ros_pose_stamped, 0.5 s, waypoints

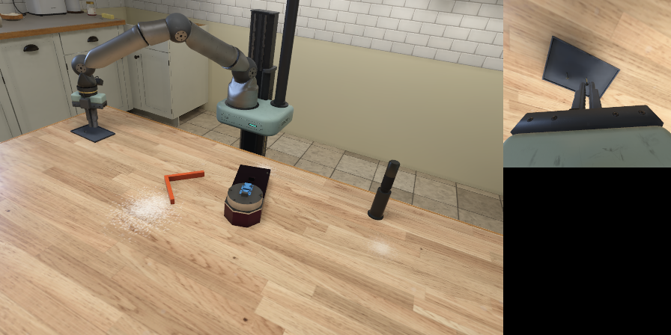R 585 -363 49, 4 1 -100, -47 88 -1, 6. Base. Camera 1330 682 617, -77 -36 -53, -47 88 8
pose: {position: {x: 0.5849, y: -0.3628, z: 0.0489}, orientation: {x: -0.240, y: 0.970, z: -0.001, w: 0.021}}
gripper: {position: 0.0060}
base: {forward: 0.0000, left: 0.0000, turn_left: 0.000}

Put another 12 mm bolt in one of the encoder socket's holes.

pose: {position: {x: 0.5608, y: -0.2743, z: 0.0588}, orientation: {x: -0.536, y: 0.839, z: 0.048, w: 0.080}}
gripper: {position: 0.0002}
